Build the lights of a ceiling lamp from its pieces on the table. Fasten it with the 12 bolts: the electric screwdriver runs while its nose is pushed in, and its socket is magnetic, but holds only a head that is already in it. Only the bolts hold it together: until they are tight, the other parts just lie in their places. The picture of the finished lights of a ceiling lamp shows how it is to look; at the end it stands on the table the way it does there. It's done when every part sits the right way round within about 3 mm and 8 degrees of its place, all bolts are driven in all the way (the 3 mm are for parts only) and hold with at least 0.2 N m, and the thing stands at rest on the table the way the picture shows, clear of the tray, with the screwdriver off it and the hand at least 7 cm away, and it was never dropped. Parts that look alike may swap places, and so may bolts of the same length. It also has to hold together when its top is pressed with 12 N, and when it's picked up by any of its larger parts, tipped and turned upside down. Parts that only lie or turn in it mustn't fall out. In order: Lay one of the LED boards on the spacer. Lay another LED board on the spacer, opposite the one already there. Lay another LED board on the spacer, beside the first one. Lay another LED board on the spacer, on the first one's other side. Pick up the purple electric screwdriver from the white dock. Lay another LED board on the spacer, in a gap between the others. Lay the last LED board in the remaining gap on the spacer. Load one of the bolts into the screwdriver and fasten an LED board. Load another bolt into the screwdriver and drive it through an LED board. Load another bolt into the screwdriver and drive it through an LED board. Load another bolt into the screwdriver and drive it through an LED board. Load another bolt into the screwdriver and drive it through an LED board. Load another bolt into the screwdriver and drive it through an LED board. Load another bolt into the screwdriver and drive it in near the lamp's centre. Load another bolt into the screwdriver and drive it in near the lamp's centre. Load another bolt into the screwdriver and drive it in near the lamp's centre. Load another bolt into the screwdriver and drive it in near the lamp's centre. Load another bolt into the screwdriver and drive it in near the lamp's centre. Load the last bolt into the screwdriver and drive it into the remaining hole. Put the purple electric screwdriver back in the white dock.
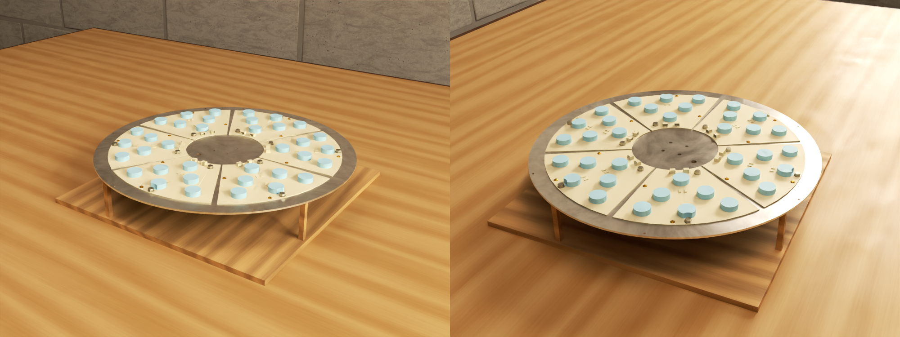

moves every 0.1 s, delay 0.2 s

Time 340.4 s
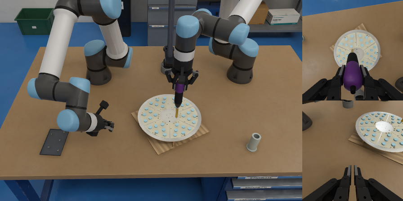C545 R453729443532577556588499452006 L536689460499600500401499512035

R447511502485482507500 L500505501
R448510501485482506500 L500501500
R448510501485481505500
R449510502485482504500
R448510502484482503500
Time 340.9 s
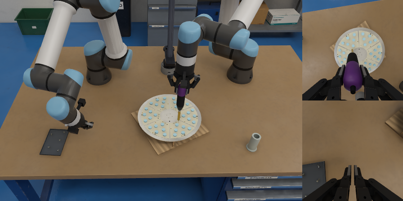C545 R424735444507591540599499484006 L536693460499600500401499512035

R450511501485482502500
R450512501485482501500
R451513501485482499500
R458514501486483499500
R468515500487486499500
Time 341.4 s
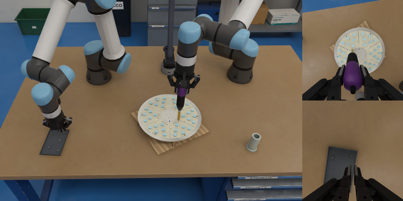C545 R396742445499599514598499518006 L536693460499600500401499512035

R480513500491490499500
R490511500494494499500
R496506499497497500500
hold
hold
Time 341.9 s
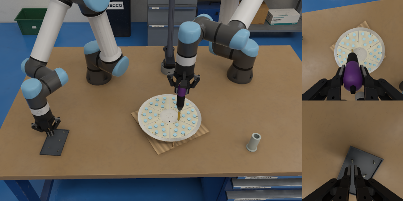C545 R386748445500600500594500534006 L536693460499600500401499512035

hold
hold
hold
hold
hold
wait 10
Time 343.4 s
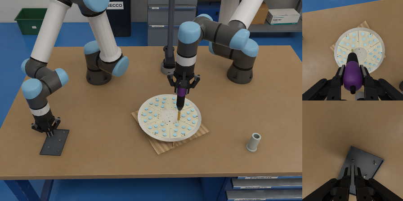C545 R386748445500600500594500534006 L536693460499600500401499512035

hold
hold
hold
hold
hold
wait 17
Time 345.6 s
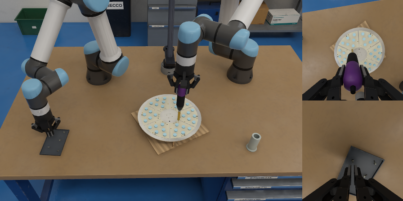C545 R386748445500600500594500534006 L536693460499600500401499512035

hold
R501502500500499500500
R501504501500498500500 L501501500
R500505501 L501503500
R500505500500499500500 L501503500
R500505500500499500500 L501503500
R500505500 L500503500
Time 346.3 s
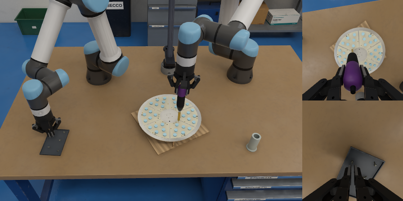C545 R386750446500600500593500536006 L537694460499600500401499512035

R500504500 L500502500
R500503499 L500501500
hold
hold
L500499500
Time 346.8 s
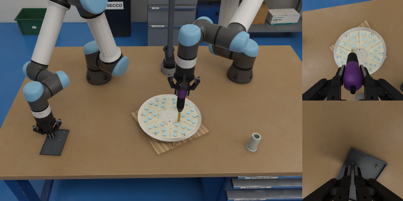C545 R386752445500600500593500536006 L537696460499600500401499512035

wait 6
L500500500
L500503500
L500505500
L500505500
L500505500
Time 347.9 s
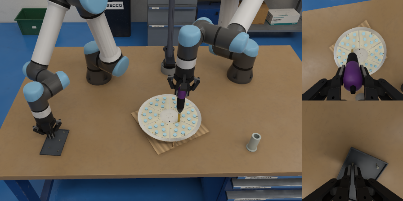C545 R386752445500600500593500536006 L537697460499600500401499512035

hold
L500504500
hold
L501505500
hold
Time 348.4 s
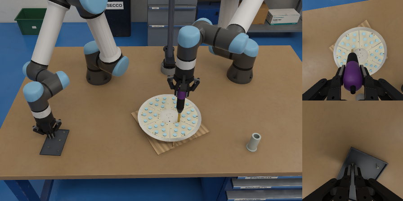C545 R386752445500600500593500536006 L537697460499600500401499512035

hold
hold
hold
L500505501
hold
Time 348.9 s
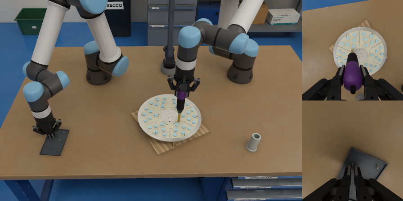C545 R386752445500600500593500536006 L537697460499600500401499512035

hold
L500505500
hold
L500505500
hold
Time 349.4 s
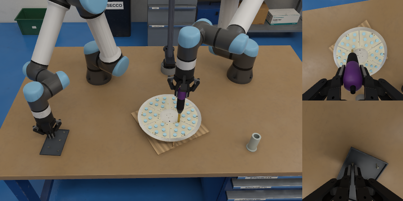C545 R386752445500600500593500536006 L537698460499600500401499512035

hold
hold
hold
L500505501
hold
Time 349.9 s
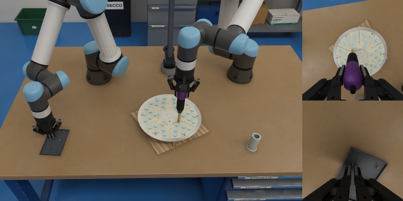C545 R386752445500600500593500536006 L537698460499600500401499512035

hold
L500505501
hold
hold
hold
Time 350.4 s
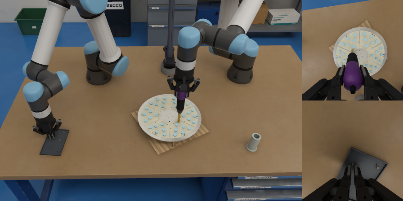C545 R386752445500600500593500536006 L537698460499600500401499511035

L500506500
hold
hold
hold
hold
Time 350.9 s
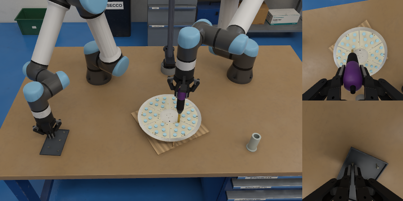C545 R386752445500600500593500536006 L537698460499600500401499511035

L500505501
hold
hold
hold
hold
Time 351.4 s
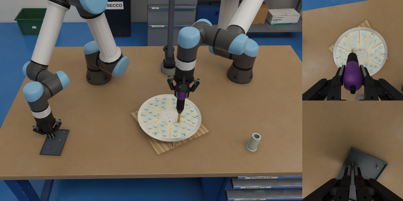C545 R386752445500600500593500536006 L537698460499600500401499511035

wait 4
L501504501
R500500500500499500500 L501502501
R500500501 L500500500
R500500502 L500499500500498500500
R500500502 L500499501
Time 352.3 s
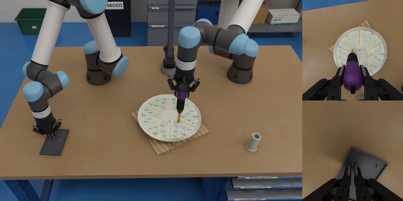C545 R386752445500600500593500537006 L537698460499600500401499512035

R501500502 L500499501500498500500
R501500502 L500498500
R500500501 L500497500
R500500500500500500494 L500496500
R500500500 L500495500
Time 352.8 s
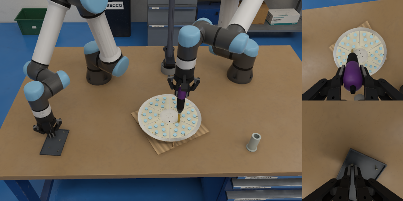C545 R387752446500600500593500537006 L537697460499600500400499509035

L500495500
hold
hold
hold
hold
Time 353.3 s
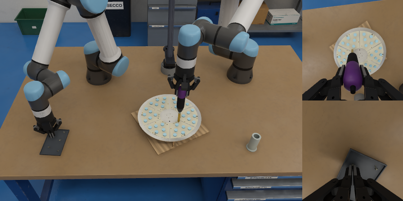C545 R387752446500600500593500537002 L537696460499600500400499509035

hold
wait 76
R500498500 L500496500
R501493500 L499491500
R505487500501502501500 L496483498
R516482500504505502500 L489473494
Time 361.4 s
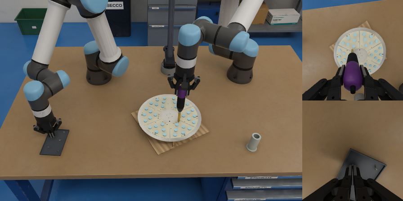C545 R387751446500600500593500537002 L537694460499600500400499509035

R529481499508509503500 L482466490500501500500
R541481498512513503500 L475462486
R548484498515515503500 L470462484500501500500
R550485499516516502500 L468464483
R552486499517518501500 L468466482500501501500
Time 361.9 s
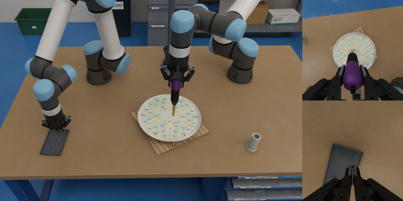C545 R404741446495599516598502519002 L526676454499600500400499510035

R552487499517518500500 L472470483500501501500
R551487499517518498500 L476476486500501500500
R553486499517518497500 L481483489
R552487499517518496500 L487493492
R551487498517518495500 L494502496
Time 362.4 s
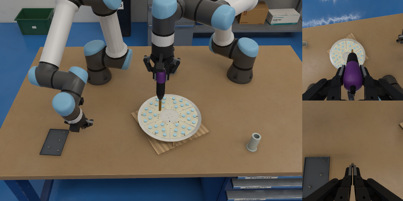C545 R433733445505589545599502486002 L511662446500600500401500511035

R553487498517519493500 L498506499
R553487497516518492500 L500503500
R553487497516519492500
R552486497515519491500 L500499500
R551486497514518490500
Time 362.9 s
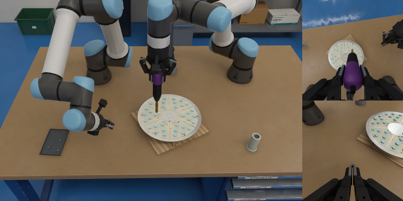C545 R461726444531571563589501455002 L510663445499600500401499511035

R552487497514518489500
R552487498513519488500
R552487498512519487500
R549488498511518487500
R542490500510517487500
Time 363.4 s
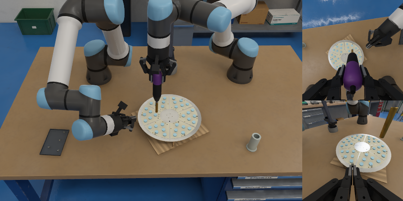C545 R490718444563546562570501428002 L510663445499600500401499511035

R532493502507515489500
R522496502505511492500
R512498502503506496500
hold
R501500500500501499500
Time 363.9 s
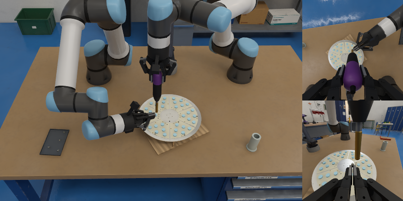C545 R506715445581528551553501415002 L510663445499600500401499511035

hold
hold
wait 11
L500499501
L499501503
L499503505
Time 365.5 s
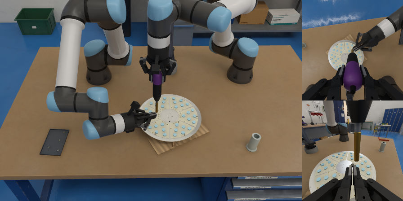C545 R506715445582527550552500415002 L510664445499600500401499511035

L499504505
L499503504
R499499500 L499503502
L500503500
R500500500 L500502500
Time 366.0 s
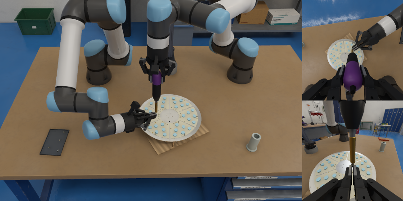C545 R506715445582527551552500415002 L509666447499600500401499511035

L500501500
L499501500
L498500499
hold
L499500499500497501500
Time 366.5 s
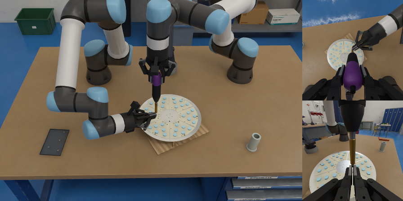C545 R506715445582527550552500415002 L509666447500600500401500511035

L500500500500489500500
L500501500500479500500
L501501500500470500500
L501500499500464500500
L500500499500462500500
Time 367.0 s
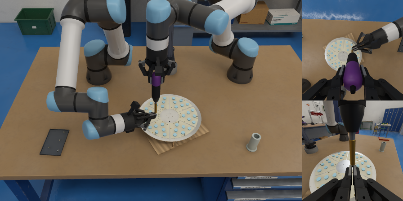C545 R506715445582527550552500415002 L509667447499600500402499481035

L500501500500461500500
L501499500500462500500
L501499500500463500500
L501499499500462500500
L500499500500469500500
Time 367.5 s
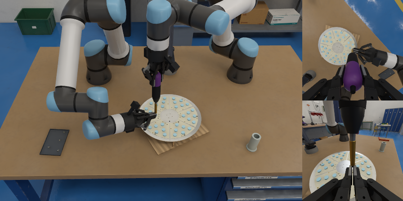C545 R506715445582527551552500415002 L509667446499600500440499420035

L500500500500485500500
hold
hold
hold
hold
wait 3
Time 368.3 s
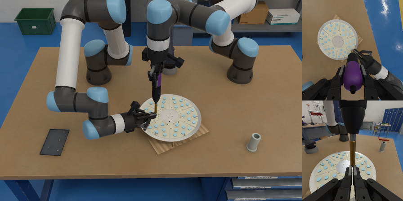C545 R506715445582527550552500415002 L509667446499600500465499406035

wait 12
R500500500500500500514
R500500500500500500508
L500499500
hold
R499501499 L500497500
R495504497 L500492500
R489508494499500500500 L502489501
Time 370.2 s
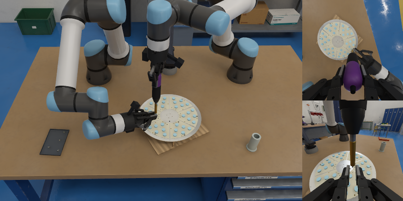C545 R506715445582527550552500415014 L509667446499600500465499406035

R478512492498502502500 L505489505
R467514491497504505500 L510494510
R457514492496507509500 L518505516
R451513493494509512494 L524515520
R449511494493511514500 L528521524499500499500
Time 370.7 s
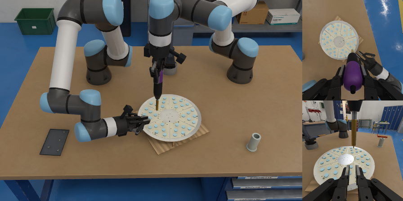C545 R494721441583533546548500412014 L512664450499600499465499406035

R448511495493512516500 L531524527
R448511496494512517500 L532525528
R448511496494512518500 L531525528
R448511495495512518500 L530525528500500499500
R449510495496511518500 L527524524
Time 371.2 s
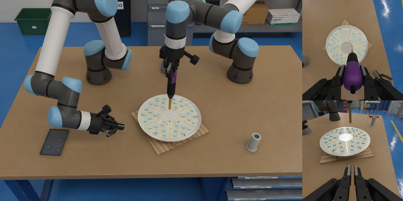C545 R465727438578558523529500404006 L529678464499600499465499406035

R447511495497512518500 L521523519
R448511495497512518500 L514520513
R449510496498511518500 L507514506
R448509495499512518500 L502509502
R448510495500512518500
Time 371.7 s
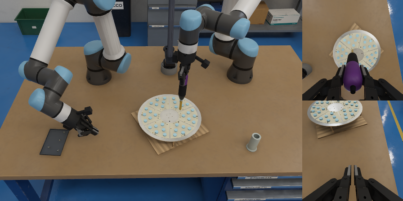C545 R436733435558581504507500400006 L540691474500600499465499406035

R448510496501512518500 L499500500
R447510496502512519500
R446510495503512519500
R447511495503512518500
R451513496503512517500
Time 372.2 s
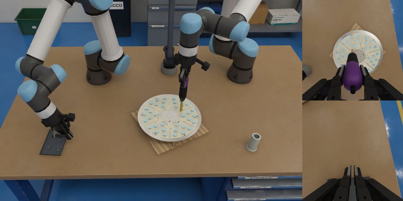C545 R407738433529595495484500401006 L540692474500600499465499406035

R458514497504511516500
R469515498504509513500
R482513498503506510500
R492510499502503506500
hold
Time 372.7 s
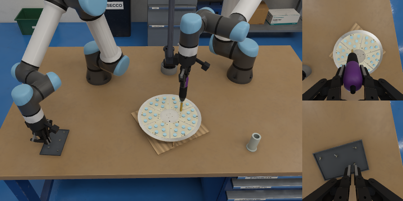C545 R385746431503600499465500406006 L540693474500600499465499406035

R500502500
R500500500
hold
hold
hold
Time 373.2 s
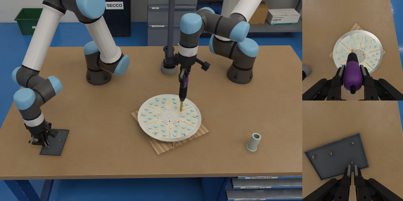C545 R384748431500600500463500407006 L540693474500600499465499406035

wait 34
R500501500500501501500 L500500500
R499504501500502501500 L500501500
R499506502499502500500 L500502499
R499506502499502500500 L500503499
R500506501 L500503500
R500506500 L500503500
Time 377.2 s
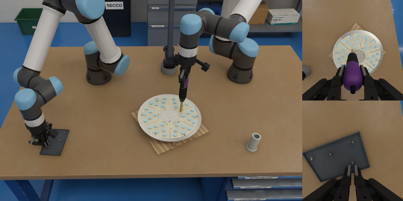C545 R383750431499600499461499408006 L540694474500600499465499406035

R500505500 L500503500
R500503500 L500502500
hold
L500499500
R500500500
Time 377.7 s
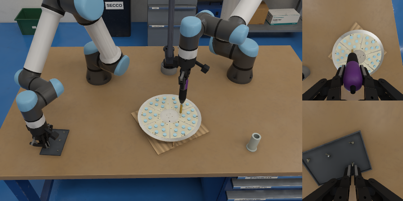C545 R383752432499600499460499408006 L540696474500600499465499406035

hold
L500499500
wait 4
L500501500
L500503500
L500504500
L500505500
hold
L500504500
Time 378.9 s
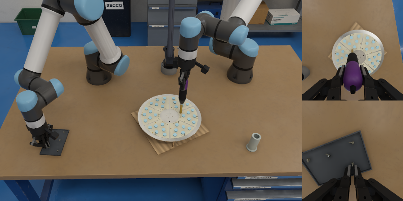C545 R383752432499600499460499408006 L540697474500600499465499406035

hold
hold
L501504501
L500505501
hold
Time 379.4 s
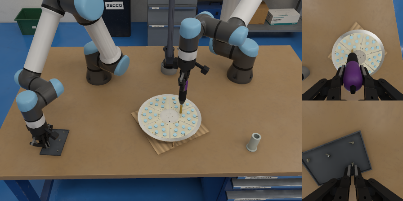C545 R383752432499600499460499408006 L540697474500600499465499406035

hold
L501505500
hold
hold
hold
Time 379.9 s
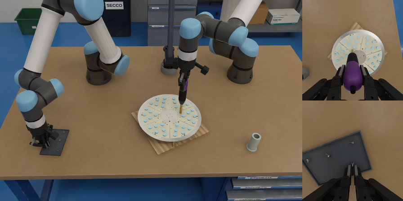C545 R383752432499600499460499408006 L540697474500600499465499406035

hold
hold
L500505501
hold
hold
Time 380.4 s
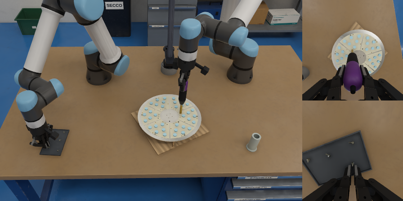C545 R383752432499600499460499408006 L540698474500600499465499406035

hold
L501505500
hold
hold
L500504501
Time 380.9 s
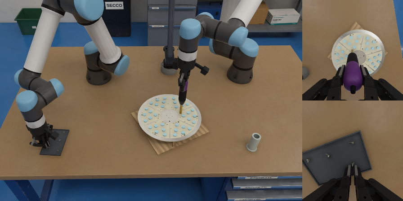C545 R383752432499600499460499408006 L540698474500600499465499406035

hold
hold
L500505500
hold
hold
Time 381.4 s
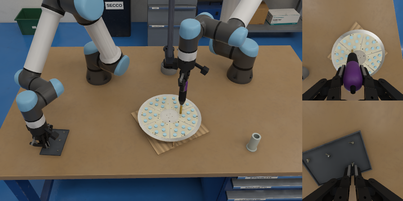C545 R383752432499600499460499408006 L540698474500600499465499406035

hold
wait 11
L501504501
R500500500501500499500 L501502501
L500500501
R501500501 L500499500500498499500
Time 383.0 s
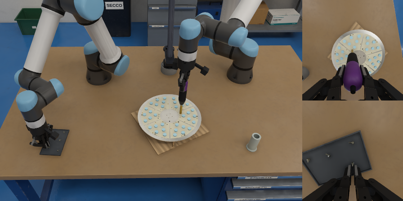C545 R383752432499600499460499408006 L540698474500600499465499406035

R502500501 L500498500
R502500500 L501498500500498500500
R502500500 L501498501
L500496501
R500500500500500500494 L500495500
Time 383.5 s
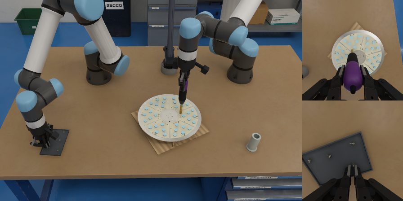C545 R384752432500600500460500408006 L540697474500600499467499406035

L500495500
L500497500
hold
hold
hold
